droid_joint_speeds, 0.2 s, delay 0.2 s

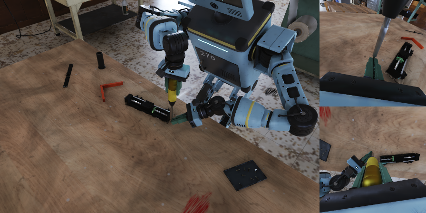R joints 141 0 -93 69 -70 95 50, 517 57 269, -1 0 -100, 34 -94 0, 35. L joints 101 51 -96 127 9 -37 -112, 510 68 91, 64 -63 -44, -70 -71 0, 2. Torso joints 355. Base. Camera 1092 535 879, -53 -50 -68, -70 72 1

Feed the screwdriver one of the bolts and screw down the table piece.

[0.01, -0.02, 0.00, -0.03, 0.00, 0.01, -0.01, 0.77, 0.00, 0.00, 0.00, 0.00, 0.00, 0.00, 0.00, 1.00, 0.000, 0.000, 0.000, 0.00]
